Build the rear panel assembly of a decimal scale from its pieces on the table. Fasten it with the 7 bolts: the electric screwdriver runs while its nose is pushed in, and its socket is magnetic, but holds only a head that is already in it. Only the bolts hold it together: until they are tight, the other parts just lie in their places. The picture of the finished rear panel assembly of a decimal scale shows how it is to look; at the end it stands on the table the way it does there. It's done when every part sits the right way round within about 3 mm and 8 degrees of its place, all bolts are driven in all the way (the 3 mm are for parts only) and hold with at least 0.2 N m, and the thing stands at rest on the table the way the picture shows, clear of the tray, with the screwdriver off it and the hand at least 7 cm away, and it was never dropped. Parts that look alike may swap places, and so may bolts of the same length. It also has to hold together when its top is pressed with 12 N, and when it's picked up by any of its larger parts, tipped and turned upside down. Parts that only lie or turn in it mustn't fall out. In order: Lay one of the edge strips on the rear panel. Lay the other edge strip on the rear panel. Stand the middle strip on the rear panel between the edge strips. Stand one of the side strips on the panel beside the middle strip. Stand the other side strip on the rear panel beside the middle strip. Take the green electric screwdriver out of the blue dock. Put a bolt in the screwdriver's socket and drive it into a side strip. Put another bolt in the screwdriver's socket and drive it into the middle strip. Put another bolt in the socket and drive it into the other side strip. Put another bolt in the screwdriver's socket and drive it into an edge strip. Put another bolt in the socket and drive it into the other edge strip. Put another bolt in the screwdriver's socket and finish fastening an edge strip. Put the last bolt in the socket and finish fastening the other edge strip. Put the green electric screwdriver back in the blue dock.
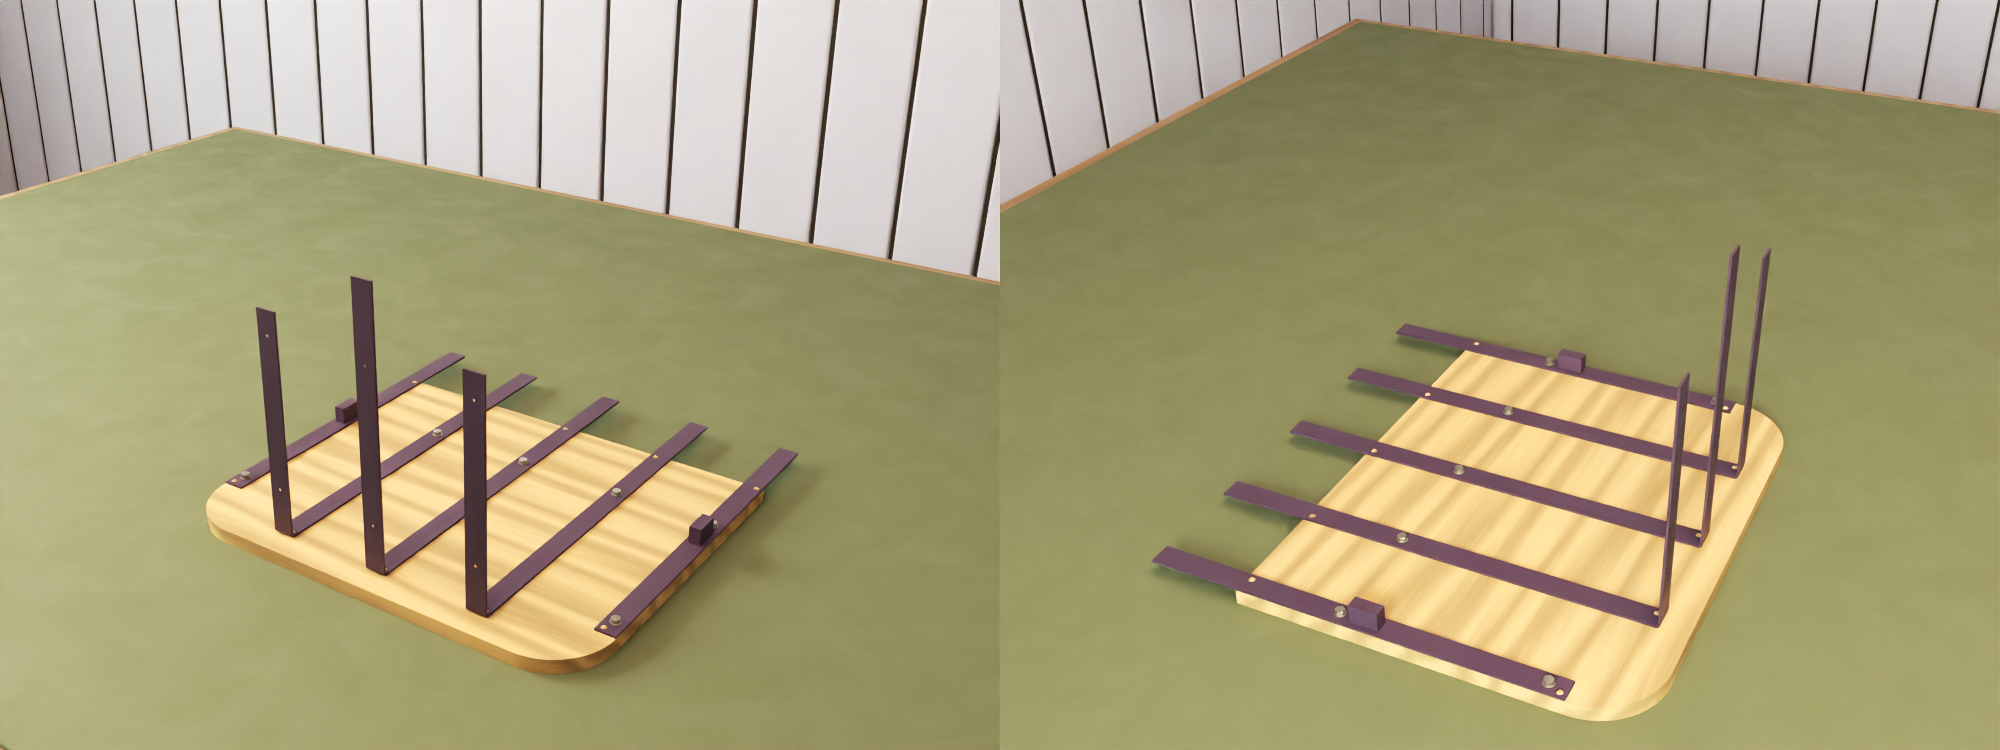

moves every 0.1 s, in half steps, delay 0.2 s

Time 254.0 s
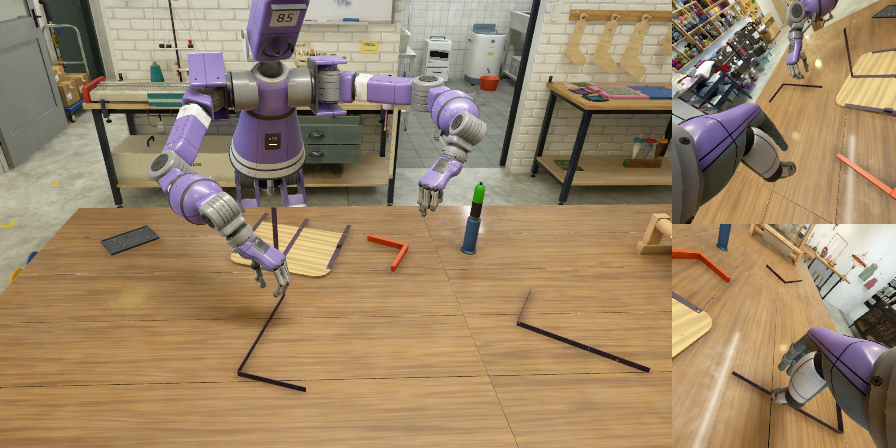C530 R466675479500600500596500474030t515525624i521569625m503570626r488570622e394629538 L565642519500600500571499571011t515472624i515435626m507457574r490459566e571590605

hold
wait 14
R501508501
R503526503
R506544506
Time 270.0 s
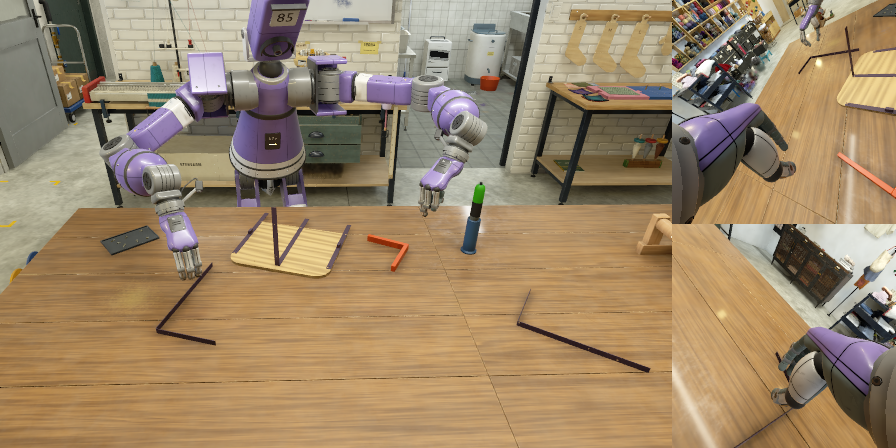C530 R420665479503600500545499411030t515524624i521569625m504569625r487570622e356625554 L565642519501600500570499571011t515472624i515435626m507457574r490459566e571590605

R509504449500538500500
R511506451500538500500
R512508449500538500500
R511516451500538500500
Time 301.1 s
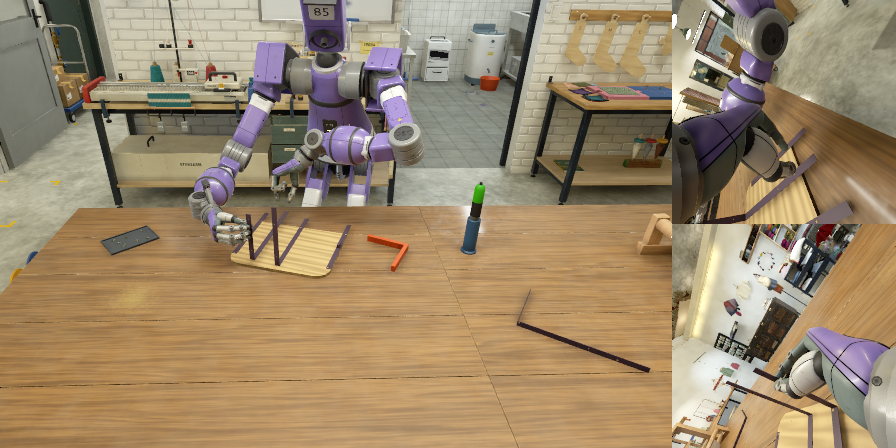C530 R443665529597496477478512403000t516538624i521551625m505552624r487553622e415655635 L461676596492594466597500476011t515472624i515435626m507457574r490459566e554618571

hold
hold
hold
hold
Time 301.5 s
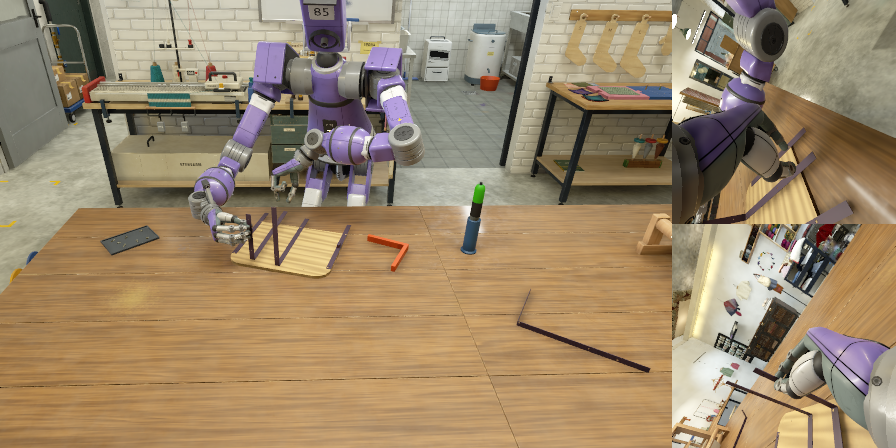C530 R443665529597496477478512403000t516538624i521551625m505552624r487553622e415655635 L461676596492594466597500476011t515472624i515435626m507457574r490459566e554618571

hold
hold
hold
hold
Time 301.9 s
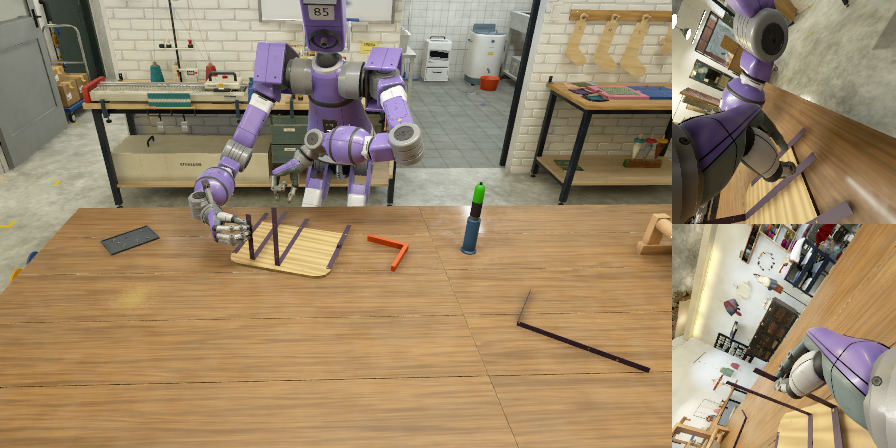C530 R443665529597496477478512403000t516538624i521551625m505552624r487553622e415655635 L461676596492594466597500476011t515472624i515435626m507457574r490459566e554618571

hold
hold
hold
hold
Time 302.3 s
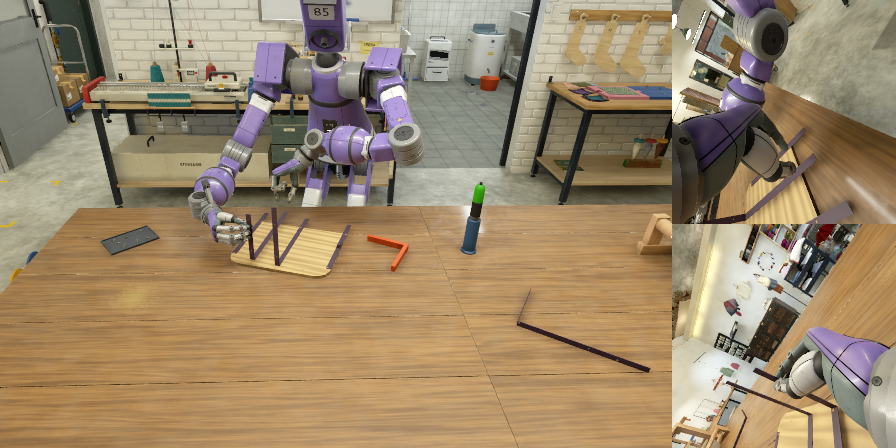C530 R443665529597496477478512403000t516538624i521551625m505552624r487553622e415655635 L461676596492594466597500476011t515472624i515435626m507457574r490459566e554618571

hold
R500500500497498500500 L501514501
R499502501494498500500 L501536501499502499500e497516503
R499502501494498500500 L501552501
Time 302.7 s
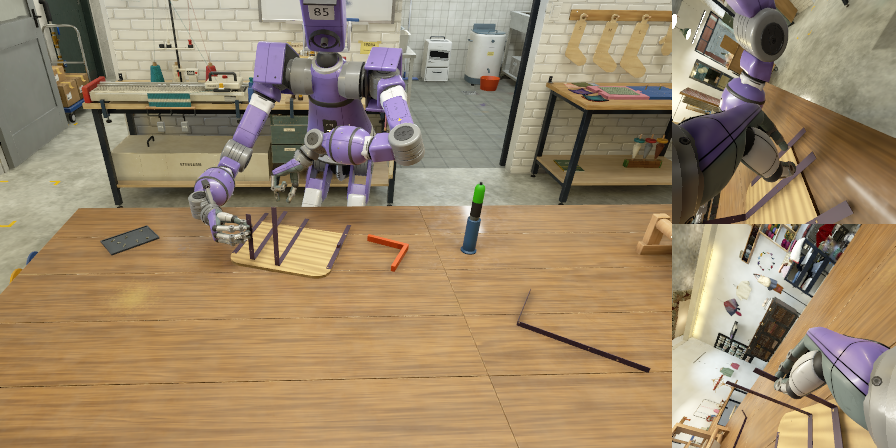C530 R443665529597496477478512403000t516538624i521551625m505552624r487553622e415655635 L461676596492594466597500476011t515472624i515435626m507457574r490459566e554618571

L500560503500500500500
L501554501
L501540501
L500522500
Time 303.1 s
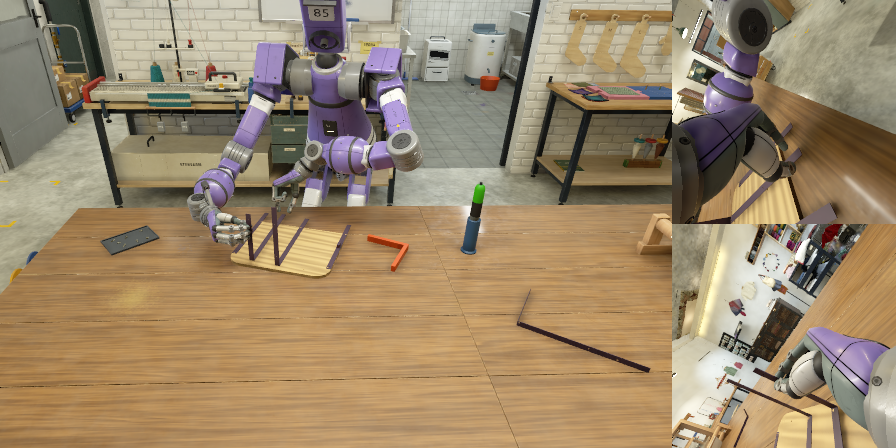C530 R443665529598495478479509403000t516538624i521551625m505552624r487553622e416656634 L461687596492594466597499476011t515472624i515435626m507457574r490459566e554624573

L500510500
hold
hold
hold
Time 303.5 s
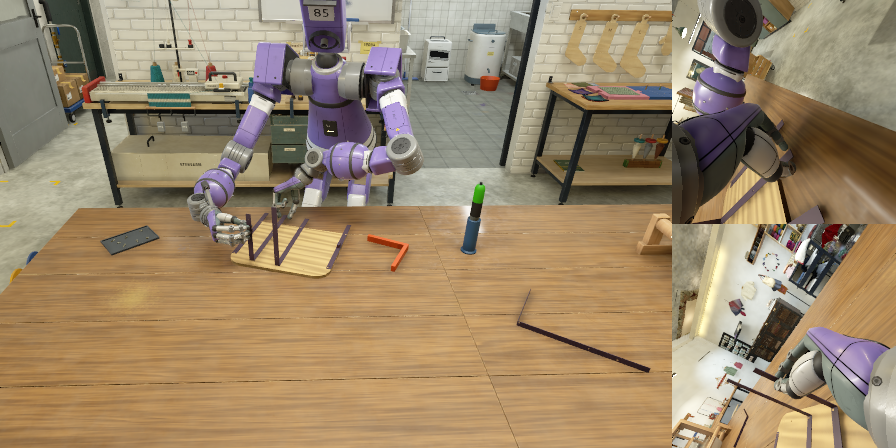C530 R443665529598495478479509403000t515538624i521551625m505552624r487553622e416656634 L461691596492594466597499476011t515472624i515435626m507457574r490459566e554627575

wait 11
Rr500498499
hold
hold
hold
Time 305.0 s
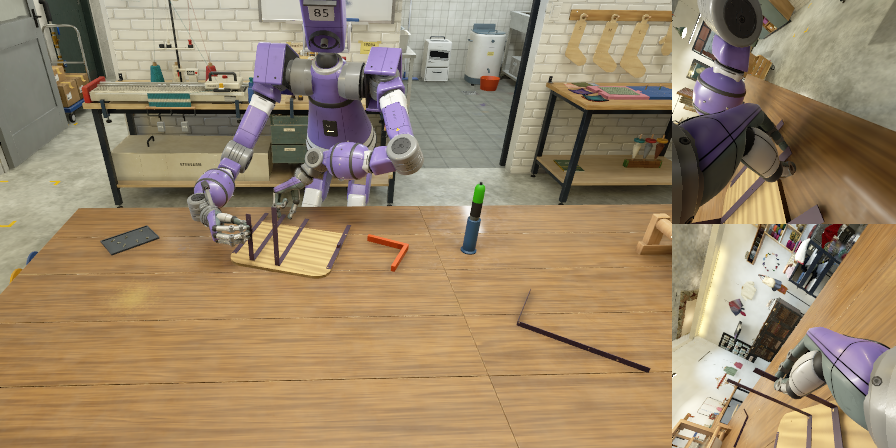C530 R443665529598495478479509403000t515538624i521551625m505552624r487553622e416656634 L461691596492594466597499476011t515472624i515435626m507457574r490459566e555627575

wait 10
R500502500501500499500
R500504500501500496500
R500504500500500497500
hold
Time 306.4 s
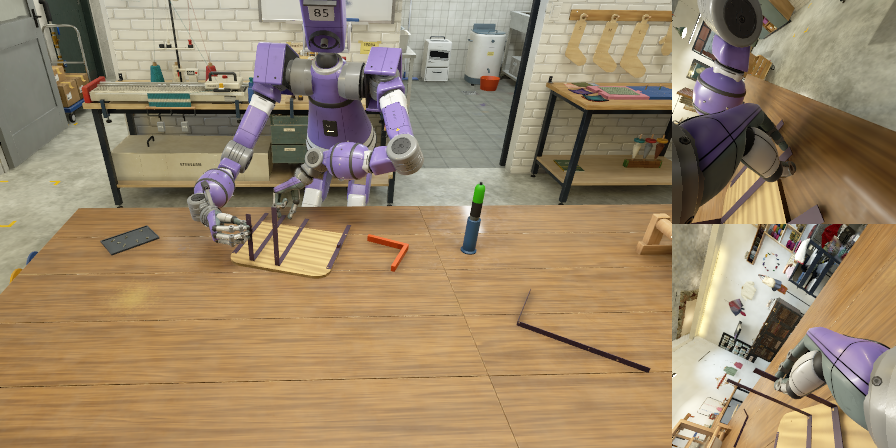C530 R443665529597495478479509403000t515538624i521551625m505552624r487554622e416656634 L461691596492594466597499476011t515472624i515435626m507457574r490459566e555627575

R501502501499500501500
R501502504
R501502504e496496501
R500502503t500506498i500496499r501499500
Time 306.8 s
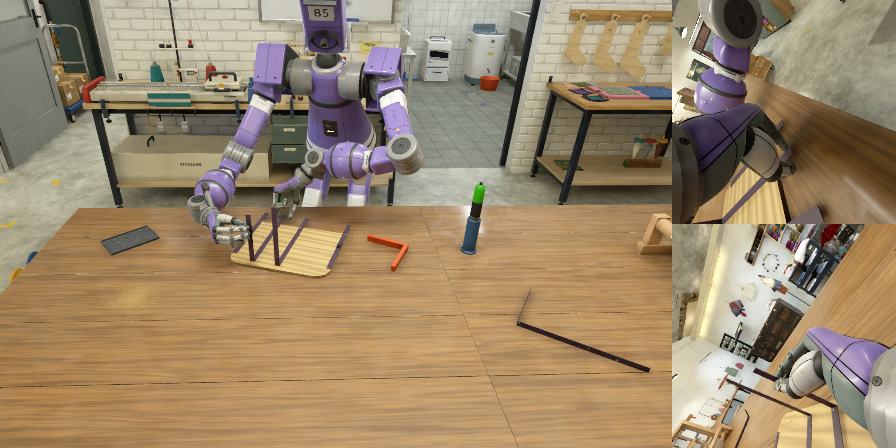C530 R443666529597494478479509403000t515538624i521551625m505552624r487554622e417656634 L461691596492594466597499476011t515472624i515435626m507457574r490459566e555627575

R500502503497500500500
R500502503
R500500503
R500498503
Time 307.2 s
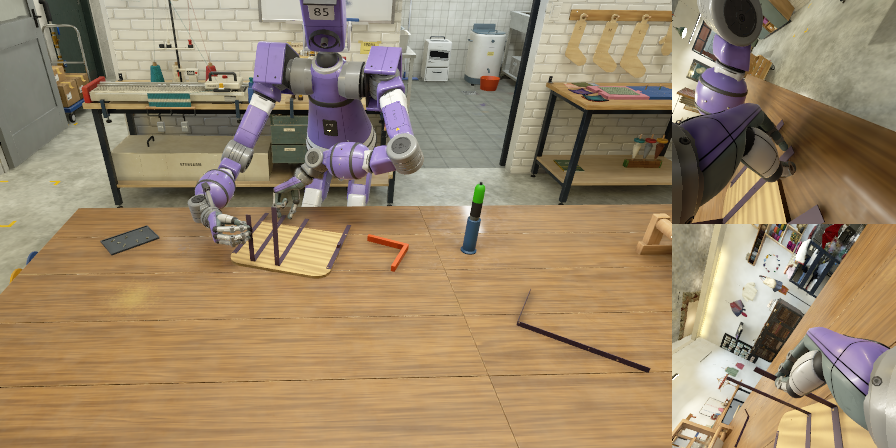C530 R443666530597493478479508403000t516542623i521549625m505552624r488553621e417656635 L461691596492594466597499476011t515472624i515435626m507457574r490459566e555627575

hold
hold
R500502500
Rm500500501
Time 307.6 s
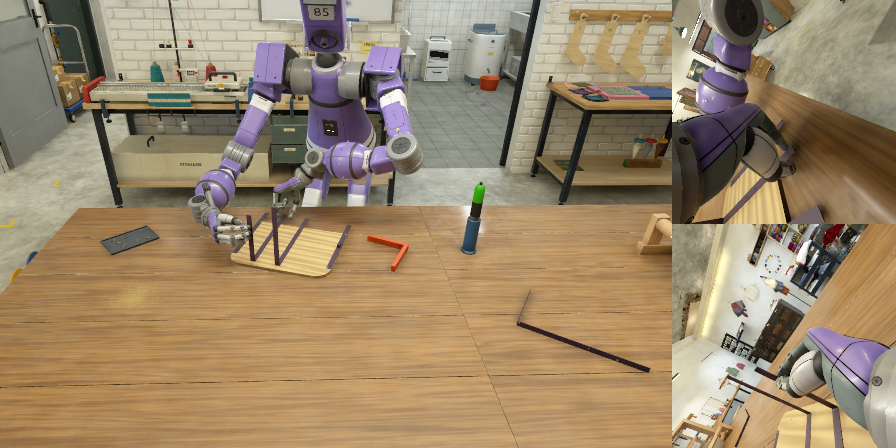C530 R443666530597493478479507403000t515543623i521550625m505552624r488553622e417656635 L461691596492594466597499476011t515472624i515435626m507457574r490459566e555627575

hold
R501500499503500500500
hold
R499500499500500500500t500503499
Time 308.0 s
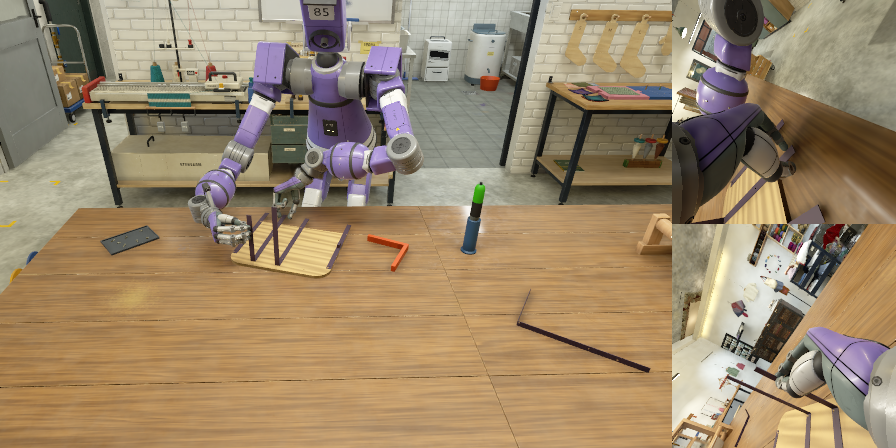C530 R443666530597493478479508403000t515543623i521549625m505552625r488553622e417656635 L461691596492594466597499476011t515472624i515435626m507457574r490459566e555627575

hold
R500500500
hold
hold
hold
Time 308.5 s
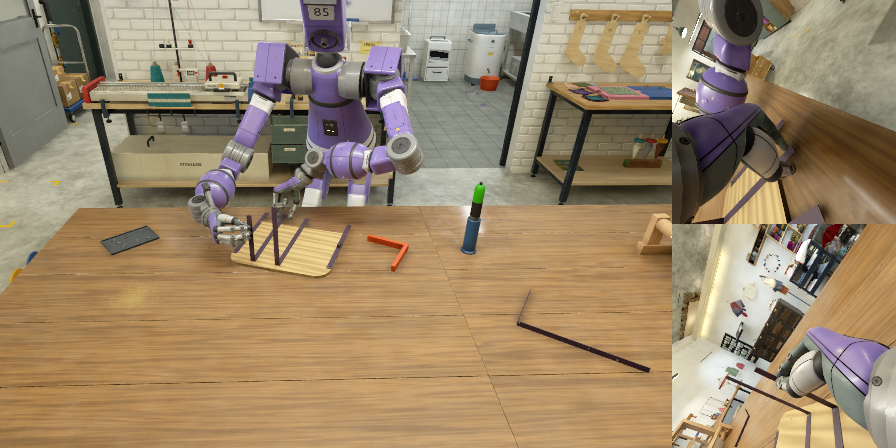C530 R443666530597494478479508403000t515543623i521549625m505552625r488553622e417656635 L461691596492594466597499476011t515472624i515435626m507457574r490459566e555627575

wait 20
R500502500 L499504501
Rt500502500i500499500 L499506501
Rt499500500i500499500
Rt500499500i500501500m500501500r500501500
Rt500498500i500502500m500502500r500502500
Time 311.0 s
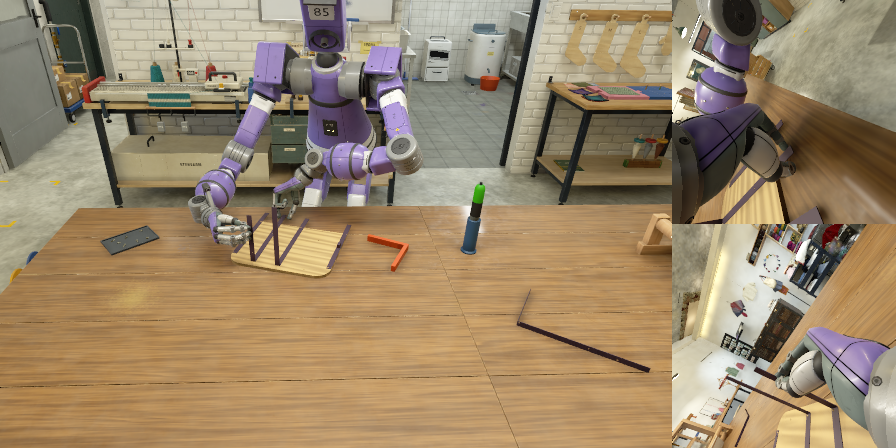C530 R443666530597493478479508403000t515543623i521550625m505552625r488553622e417656635 L461692596492594466597499476011t515472624i515435626m507457574r490459566e554628575

Rt500498500i500506501m500503500r500503500
Rt500497500i500503500m500504500r500504500
Rt500490500i500516499m500509500r500508500
Rt500484501i500519501m500513500r500510500
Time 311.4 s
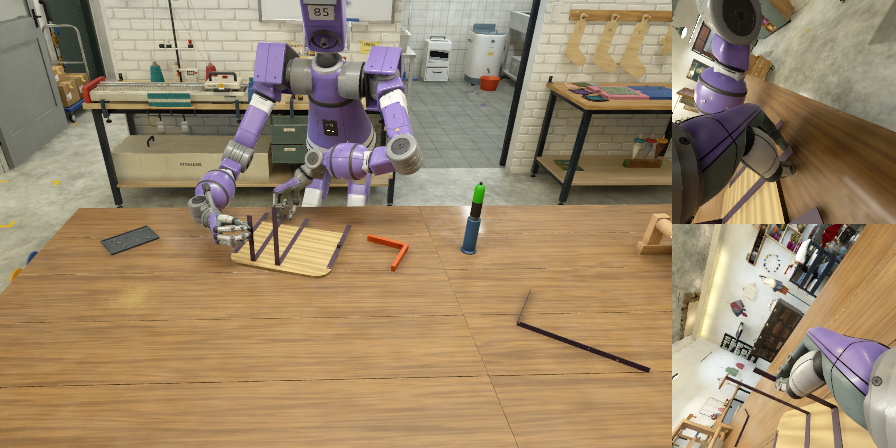C530 R443667530597494478479508403000t515540623i521550625m505555625r488555622e417656635 L461692596492594466597499476011t515472624i515435626m507457574r490459566e554628575

Rt500488501m500511500r500509500
Ri500508500r500508500
hold
Rt500499500
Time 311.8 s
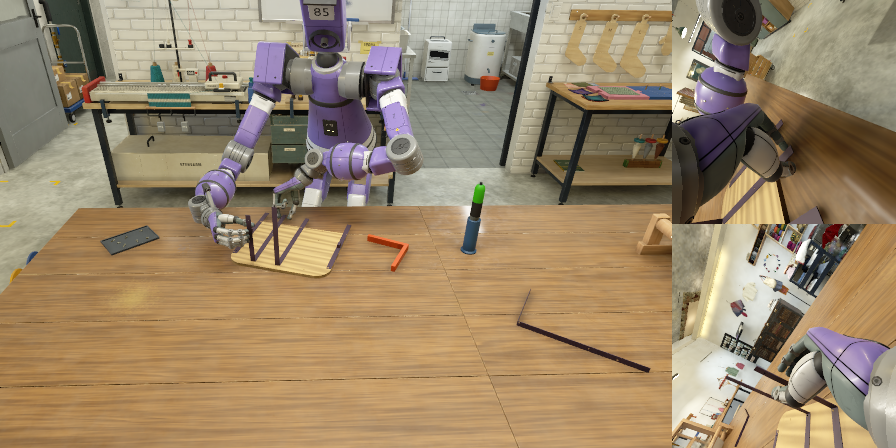C530 R443667530597494478479508403027t515526624i521568626m504568625r488566622e417656635 L461692596492594466597499476011t515472624i515435626m507457574r490459566e554628575

hold
hold
R492498500 L503500500
R479498504 L506502500
R466496508 L506502500
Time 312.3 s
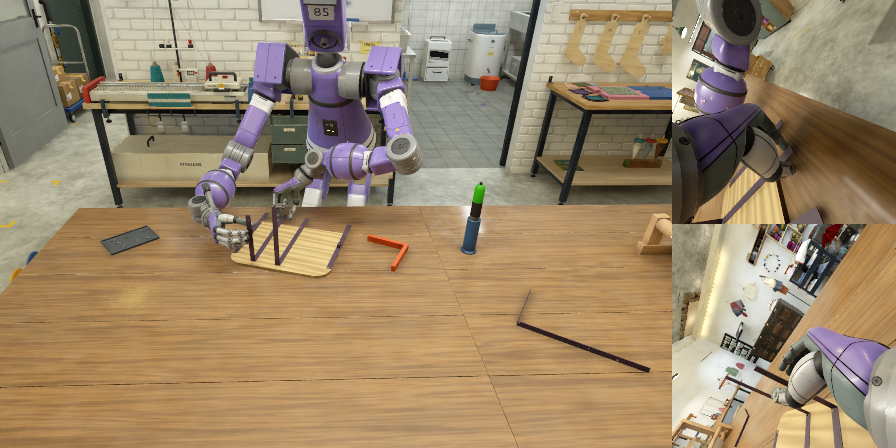C530 R443667530597494479479508403029t515525624i521569626m504569625r488570622e417656635 L461692596492594466597499476011t515472624i515435626m507457574r490459566e554628575

R459494509 L504500499
R462494509 L504500499
R467496507
R480498505 L503500500
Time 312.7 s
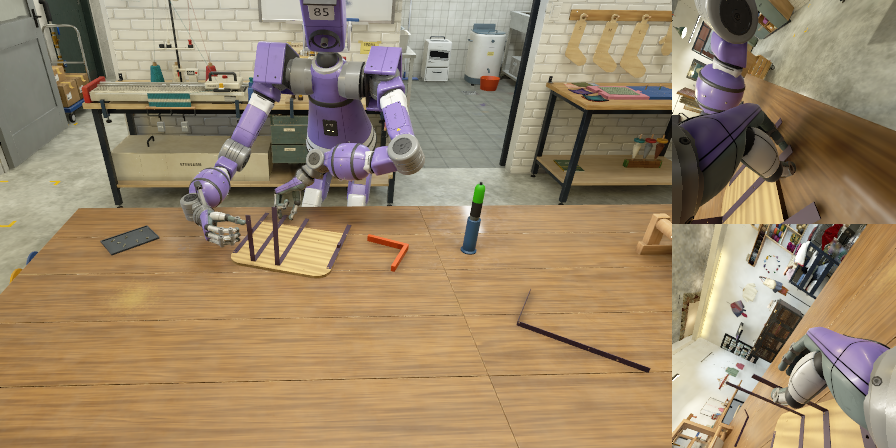C530 R435666532597494478479508403029t515525624i521569626m504569625r488570622e414655635 L462692596492594466597499476011t515472624i515435626m507457574r490459566e556628576

hold
L499500501
L494500503
L491500503
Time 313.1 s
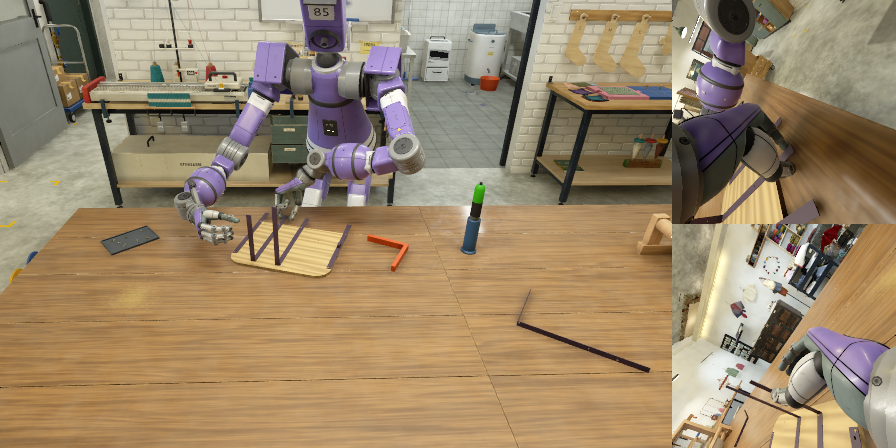C530 R432665533597493478479508403029t515525624i521569626m504569625r488570622e412654636 L463692596492594466597499476011t515472624i515435626m507457574r490459566e556628576

L493500501
L493500501
R500500500 L493500501
L494500500
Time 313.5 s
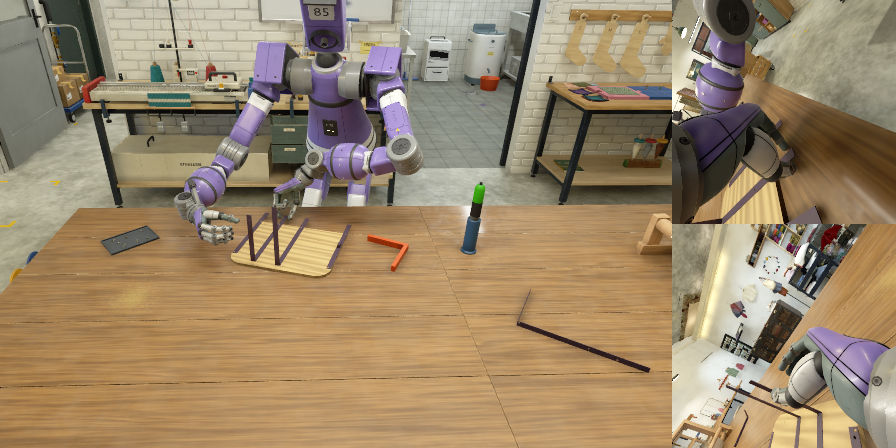C530 R432665533597494478479508403029t515525624i521569626m504569625r488570622e412654636 L461692596492594466597499476011t515472624i515435626m507457574r490459566e555628576

L496500501
hold
Lt500499500
L501500499
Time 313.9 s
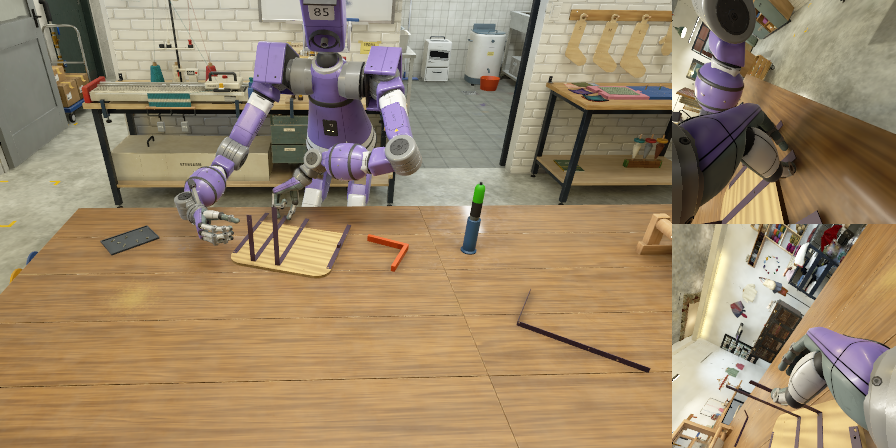C530 R432665533597494478479508403029t515525624i521569626m504569625r488570622e412654636 L460692597492594466597499476011t515472624i515435626m507457574r490459566e554628576

L504500499
L507488499
L504470499e500476486
L501450499
L500436500501500499500
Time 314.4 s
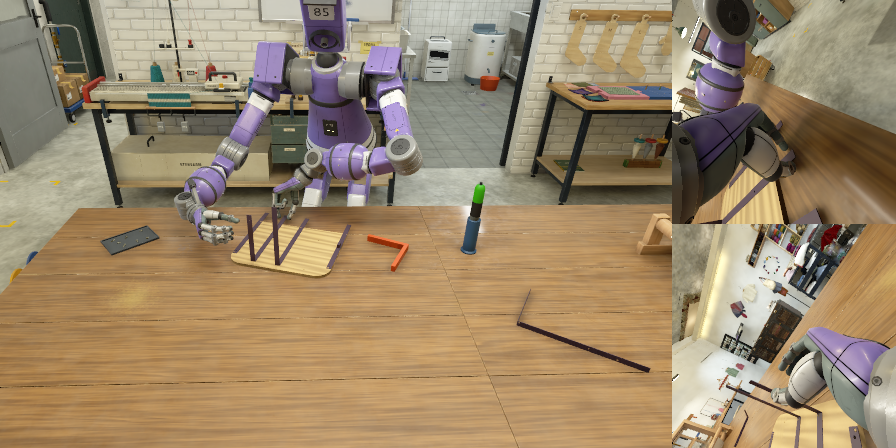C530 R432665533597493478479508403029t515525624i521569626m504569625r488570622e412654636 L461691597492594466597499476010t515471624i515435626m507457574r490459566e554628576

L501436499
L501448499
L500468500
hold
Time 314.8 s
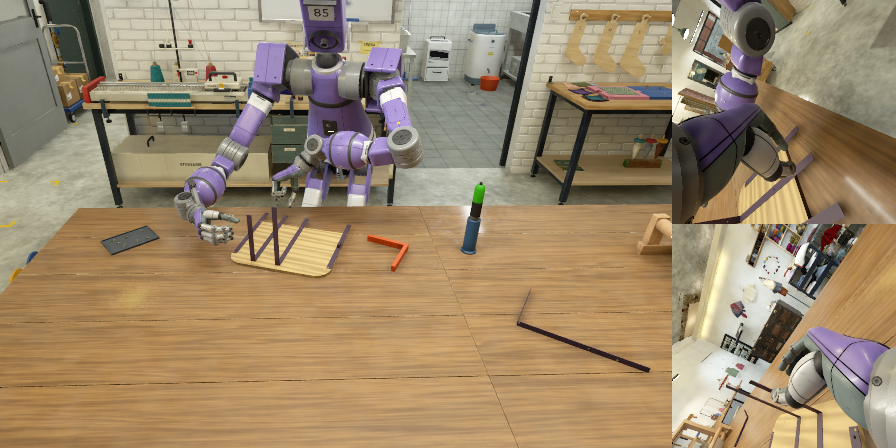C530 R432665533597494478479508403029t515525624i521569626m504569625r488570622e412654636 L461679596492594466597499476010t515471624i515435626m507457574r490459566e554620572

hold
L500500500
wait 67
R500494500
R500476500
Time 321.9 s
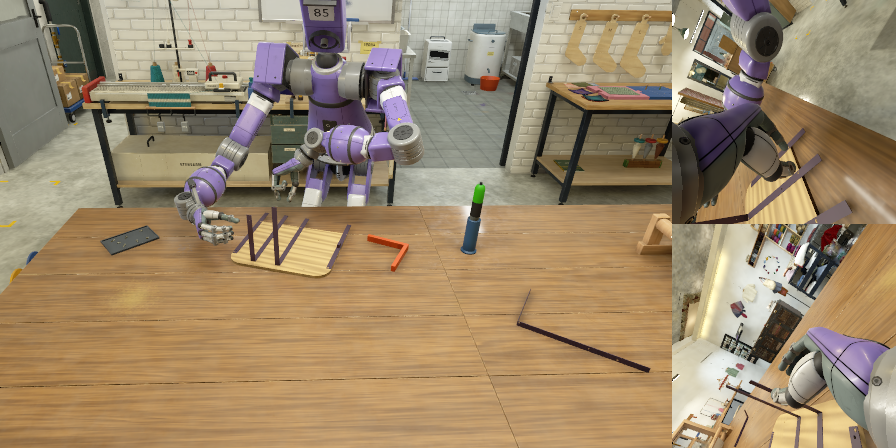C530 R432665533597494478479508403029t515525624i521569626m504569625r488570622e412654636 L461675596493594466597499476010t515471624i515435626m507457574r490459566e554618571

R500454500
R500430500e471486516
R499416501
R499414501
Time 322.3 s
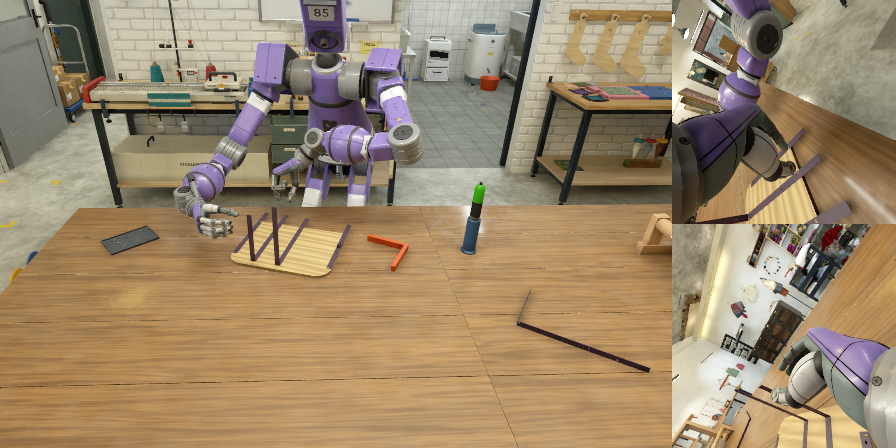C530 R432658533597494478479508403029t515525624i521569626m504569625r488570622e410654637 L461675596493594466597499476010t515471624i515435626m507457574r490459566e554618571

R500426500
R501442499
R501460499
R500482500
